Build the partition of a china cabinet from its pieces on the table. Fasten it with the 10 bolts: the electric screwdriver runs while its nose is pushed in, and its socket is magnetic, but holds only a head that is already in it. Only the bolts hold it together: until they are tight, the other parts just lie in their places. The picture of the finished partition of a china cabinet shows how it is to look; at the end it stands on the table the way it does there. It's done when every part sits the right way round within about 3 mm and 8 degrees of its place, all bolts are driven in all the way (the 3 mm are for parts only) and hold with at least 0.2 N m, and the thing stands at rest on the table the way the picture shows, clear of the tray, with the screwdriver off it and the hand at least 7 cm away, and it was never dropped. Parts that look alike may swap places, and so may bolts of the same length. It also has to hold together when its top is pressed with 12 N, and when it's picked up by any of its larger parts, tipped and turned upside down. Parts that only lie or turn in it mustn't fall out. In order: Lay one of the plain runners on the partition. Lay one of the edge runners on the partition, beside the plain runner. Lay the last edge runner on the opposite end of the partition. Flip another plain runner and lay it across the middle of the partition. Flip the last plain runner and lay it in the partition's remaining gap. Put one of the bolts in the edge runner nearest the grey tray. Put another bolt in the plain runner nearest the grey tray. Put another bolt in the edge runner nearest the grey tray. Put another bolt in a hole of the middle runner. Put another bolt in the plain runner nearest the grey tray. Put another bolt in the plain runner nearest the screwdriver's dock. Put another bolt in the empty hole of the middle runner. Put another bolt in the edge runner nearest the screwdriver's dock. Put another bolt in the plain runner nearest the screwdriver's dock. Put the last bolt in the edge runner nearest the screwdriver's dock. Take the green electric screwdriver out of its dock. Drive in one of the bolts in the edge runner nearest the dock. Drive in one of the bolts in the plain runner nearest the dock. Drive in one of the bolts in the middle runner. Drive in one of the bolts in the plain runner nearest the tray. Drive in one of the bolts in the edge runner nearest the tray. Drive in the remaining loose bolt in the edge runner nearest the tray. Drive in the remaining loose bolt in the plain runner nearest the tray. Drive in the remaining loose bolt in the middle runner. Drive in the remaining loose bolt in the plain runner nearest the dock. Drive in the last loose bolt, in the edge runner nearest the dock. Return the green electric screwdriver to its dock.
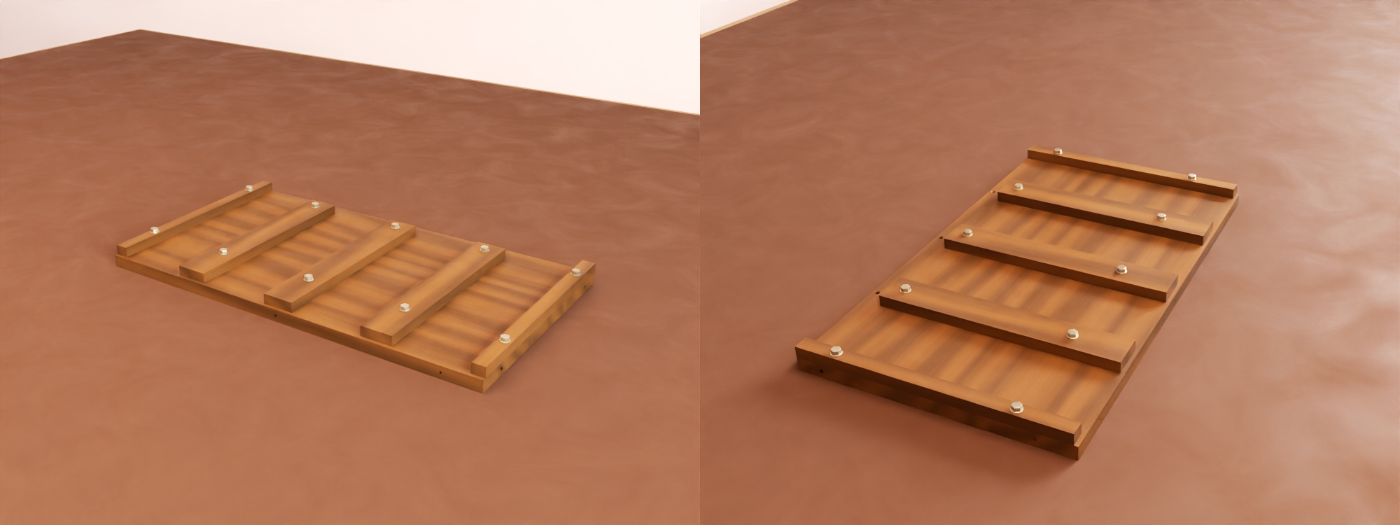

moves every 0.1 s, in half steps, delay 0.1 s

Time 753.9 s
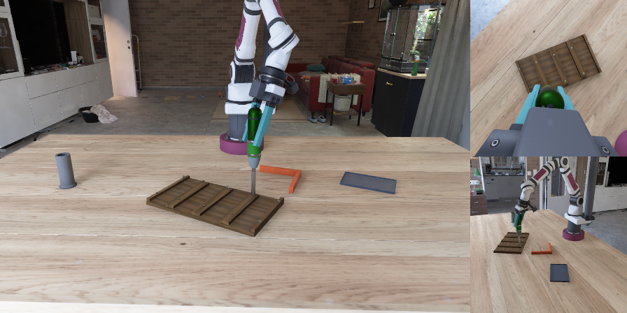C520 R510561446470594482449500586035

R487500492506500488500
R480502487510500483500
R476504485513502480500
R474506482513502480500
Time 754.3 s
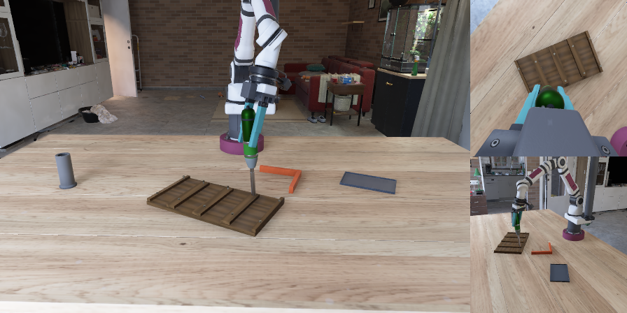C520 R507561444480597489449499586035

R471508482512500479500
R470508480512500479500
R470508480510500480500
R471508482508500481500
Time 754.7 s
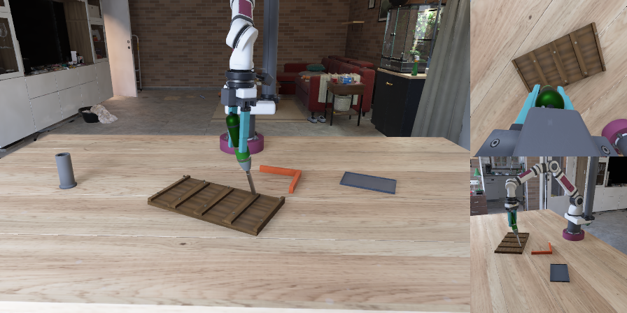C520 R501563440498600501449498586035

R475510484510500480500
R483504488508500487500
R491492494
R496486498498500501500
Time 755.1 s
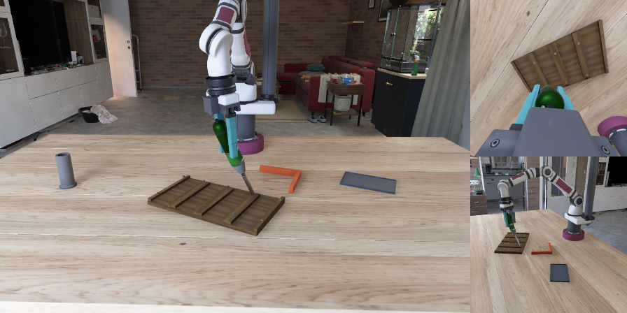C520 R497564437509599507449498586035

R500484500496500505500
R501488502
hold
hold
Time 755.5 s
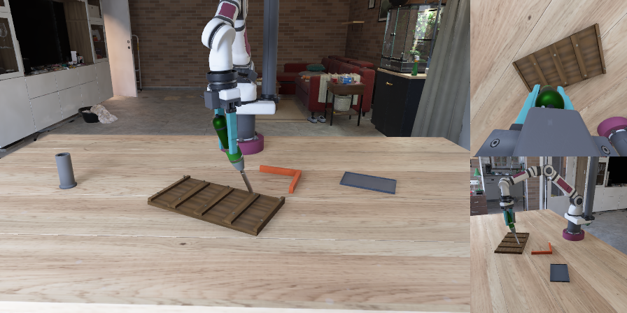C520 R496562437506600505449499586035

hold
hold
hold
hold
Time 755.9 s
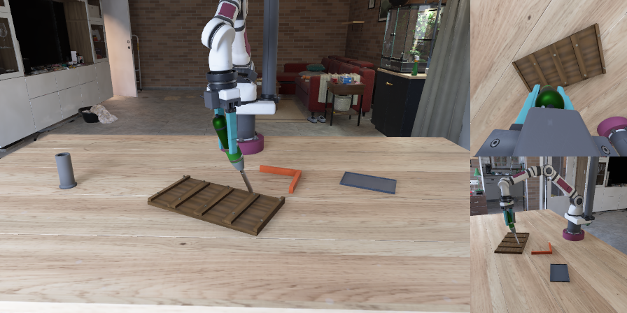C520 R496562437506600505449499586035

hold
hold
hold
hold
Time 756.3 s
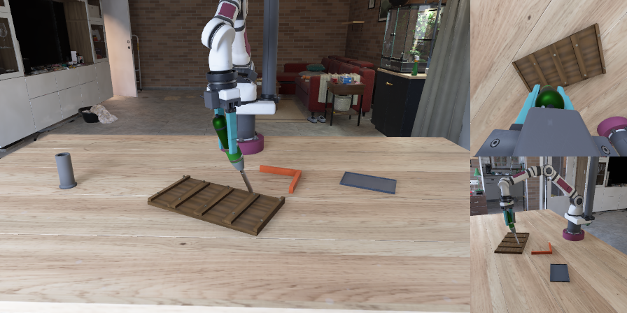C520 R496562437506600505449499586035

hold
hold
hold
hold
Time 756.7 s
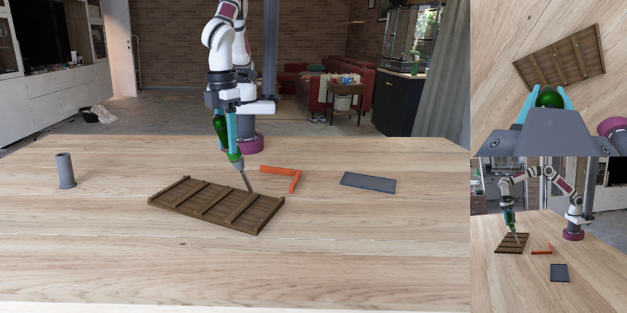C520 R496562437506600505449499586035

hold
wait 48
R500492503500500503500
R499480508499502508500
R498472517494500515500
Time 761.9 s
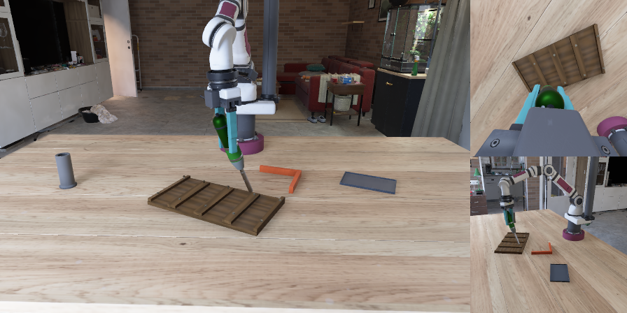C520 R496562438505600505449498586035

R498470527491500522500
R498470537490500527500
R494474542488498527500
R491482544485498524500
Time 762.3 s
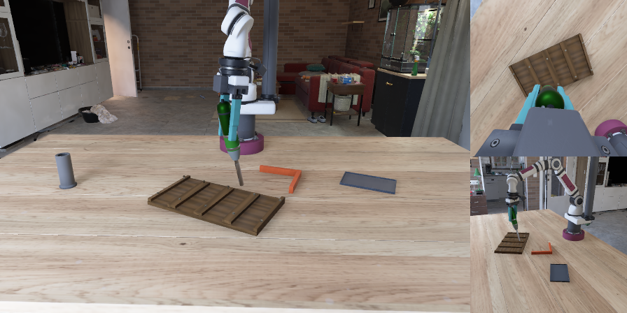C520 R495555444487599497449496586035

R491488544486498521500
R493494540489498516500
R491500534491498512500
R492506526493500508500
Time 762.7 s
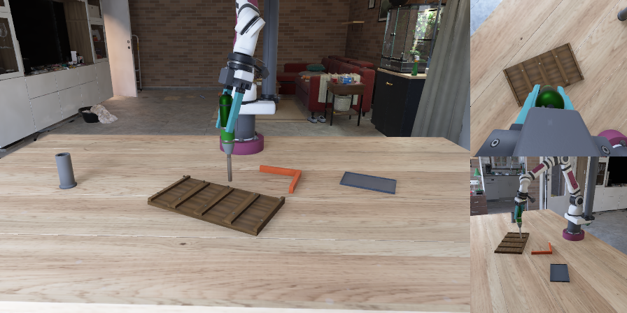C520 R494554452474596486448499585035

R496514515495500504500
R498514507
hold
hold
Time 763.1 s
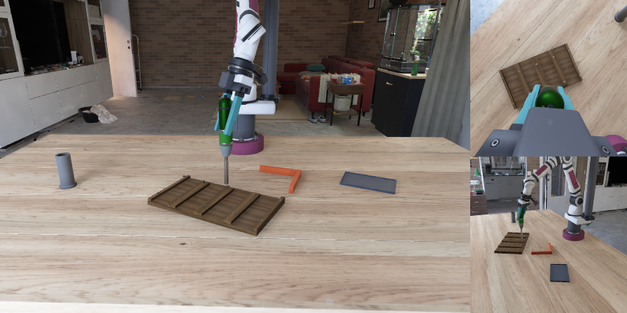C520 R492557456471594482448500585035

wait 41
R501498502
R507502502
R510506503
R507510502
R504510502
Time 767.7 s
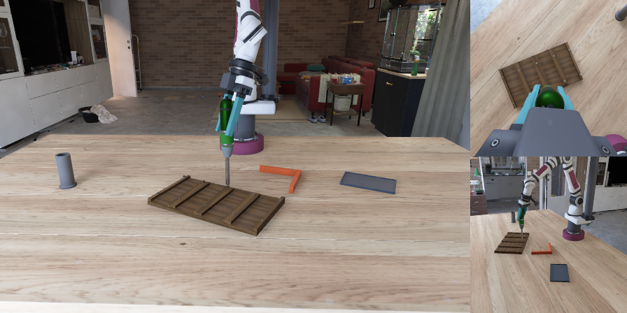C520 R493558456471594482448500585035

R501508502
R501506502
R500504500
R500506500
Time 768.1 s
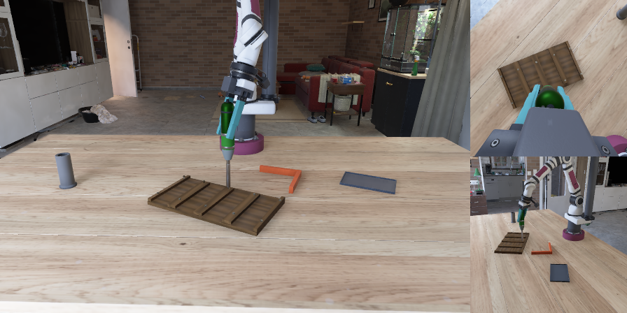C520 R494559456471594482448500585035

R500506500
R502506499
R502506499
R500508500
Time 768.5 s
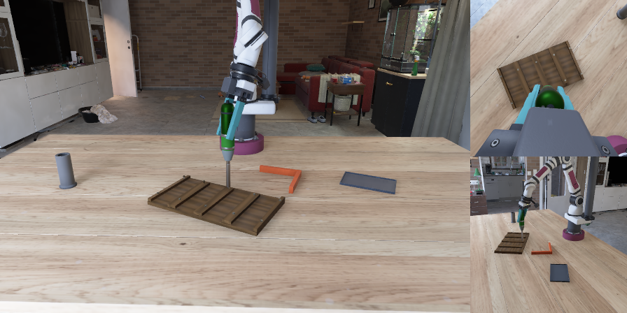C520 R494560456471594482448500585035

hold
hold
hold
hold
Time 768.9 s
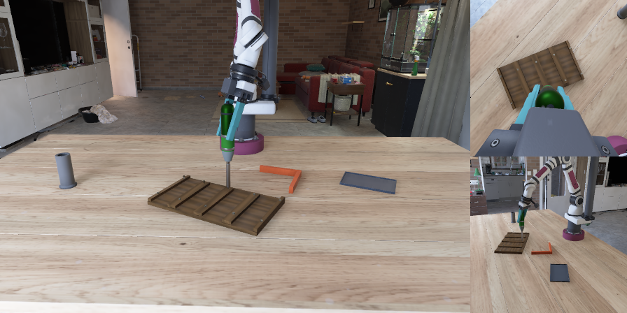C520 R494560456471594482448500585035

hold
R500506500
hold
hold
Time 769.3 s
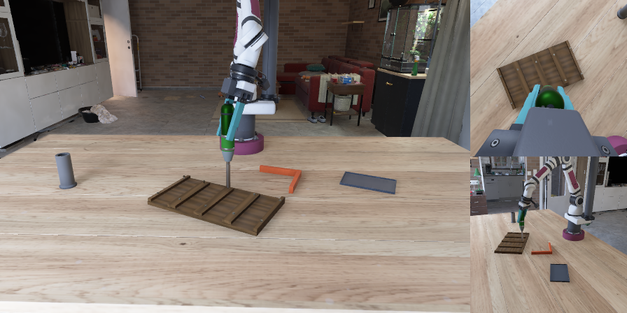C520 R494560456471594482448500585035

R500506500
hold
hold
R500506500
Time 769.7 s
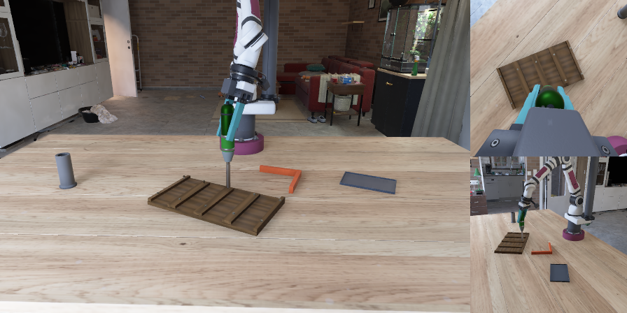C520 R494561456471594482448500585035

hold
hold
hold
hold
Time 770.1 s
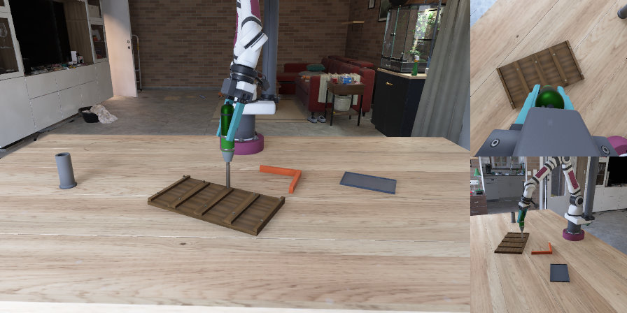C520 R494561456471594482448500585035

R500506500
hold
R500506500
hold
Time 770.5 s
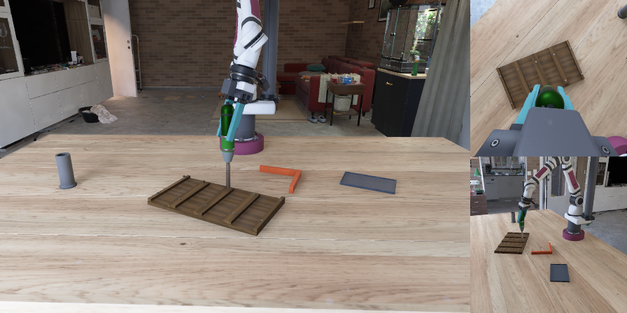C520 R494561456471594482448500585035

hold
hold
hold
hold
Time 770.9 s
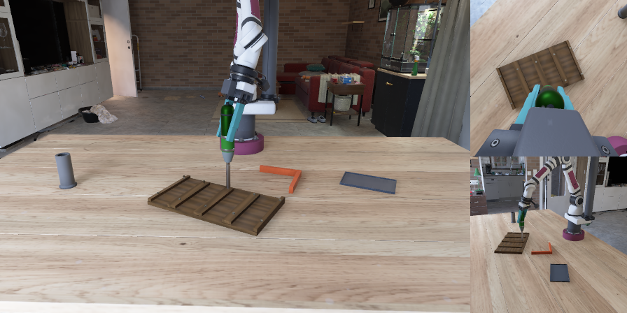C520 R494561456471594482448500585035

hold
R500506500
hold
R500506500
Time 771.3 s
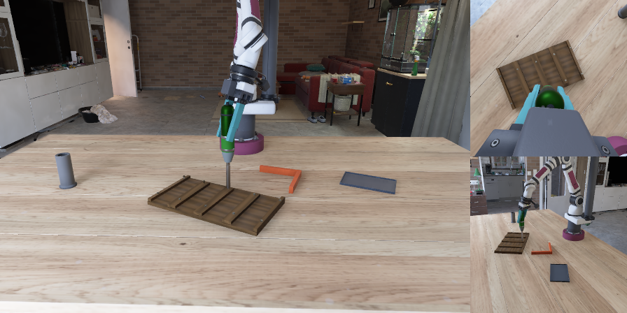C520 R494561456471594482448500585035

hold
R498506501
hold
R500506500
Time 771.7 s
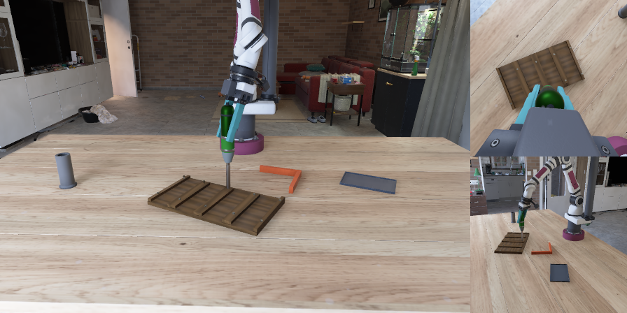C520 R494561456471594482448500585035

hold
hold
hold
hold
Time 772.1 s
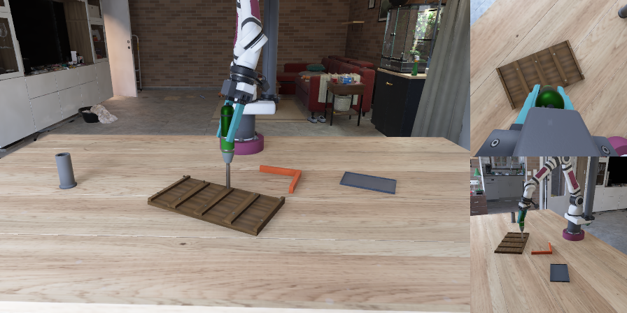C520 R494561456471594482448500585035

hold
R500506500
hold
R500506500
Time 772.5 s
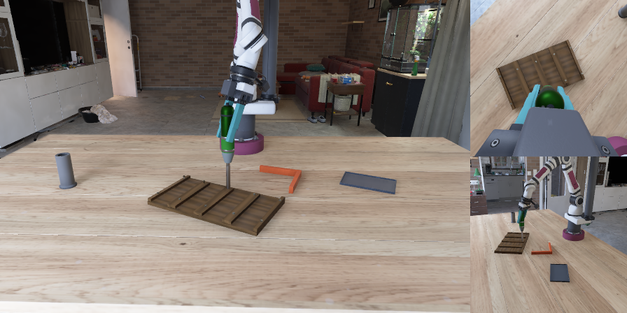C520 R494561456471594482448500585035

hold
hold
R500506500
hold
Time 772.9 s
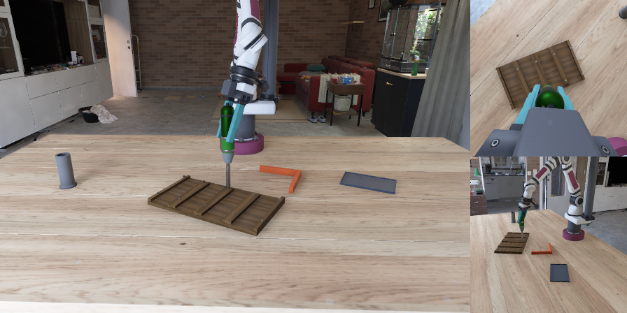C520 R494562456471594482447500585035

hold
hold
hold
hold
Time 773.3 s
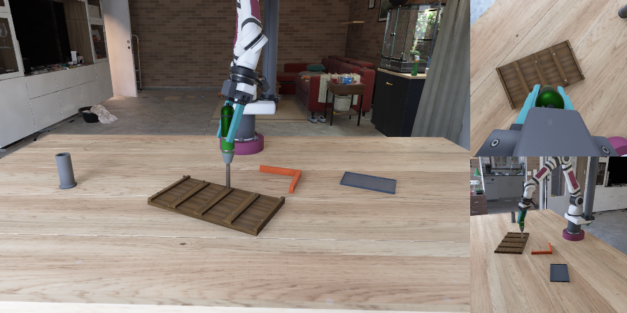C520 R494562456471594482448500585035

hold
hold
hold
hold
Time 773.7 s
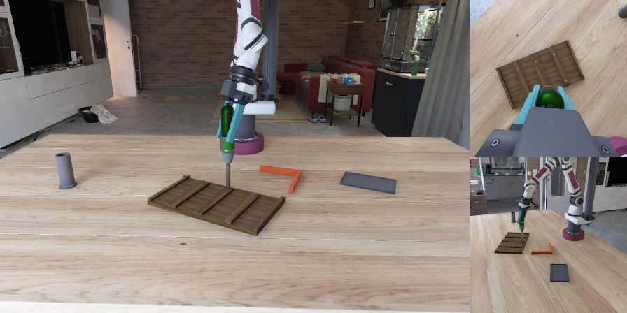C520 R494562456471594482448500585035

hold
R500504500
R500502500
R500500500
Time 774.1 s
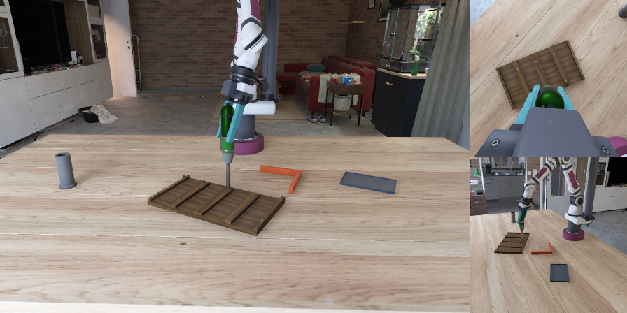C520 R494562456471594482448500585035

R500498500
R496498498500500497500
R490500493506500491500
R482504489509500486500
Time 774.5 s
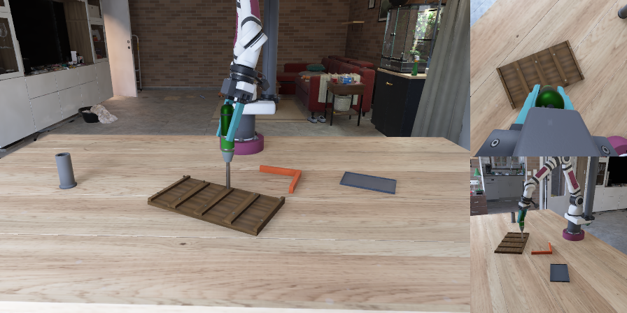C520 R493561456472594483448500585035

R478506487511502482500
R474506485513502480500
R472508483513500480500
R471508482512500479500
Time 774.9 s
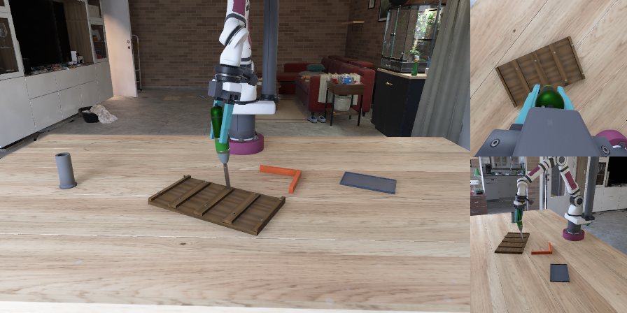C520 R489561453485599492448499585035

R470510480512500479500
R470510480511500482500
R473512480510500483500
R478508484508500484500
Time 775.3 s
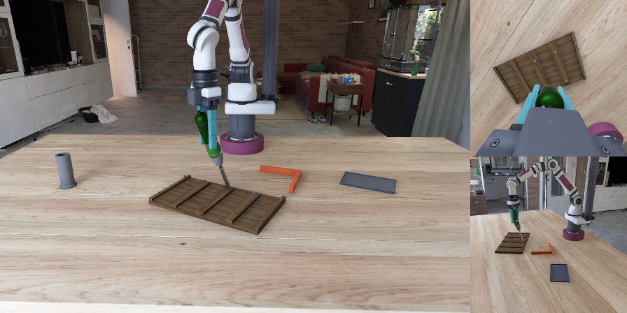C520 R483563449503600504447498585034

R487496492
R495488496498502501500
R500484500496500505500
R503486500496500505500
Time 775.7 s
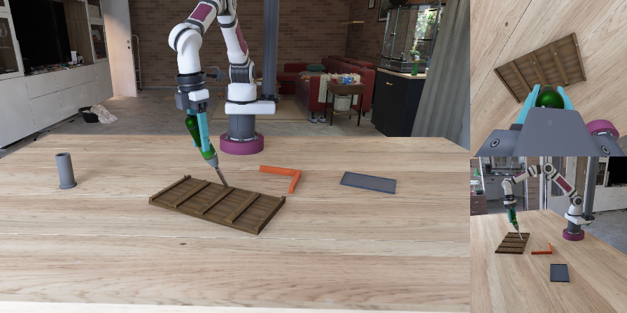C520 R480564447509599507448498585035

hold
hold
hold
hold
hold
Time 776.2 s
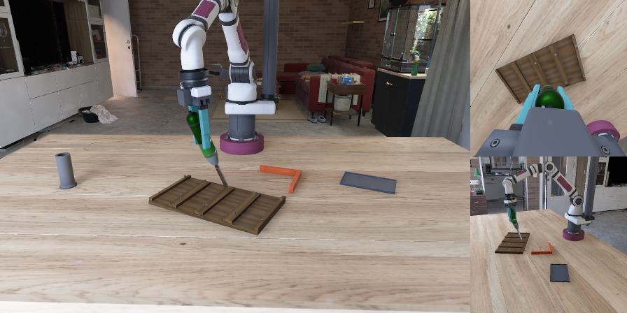C520 R480562447507600506448499585035

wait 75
R498494501501500502500
R498482507500502507500
R498470514498506514500
R498466527494508522500
R496470538490510527500
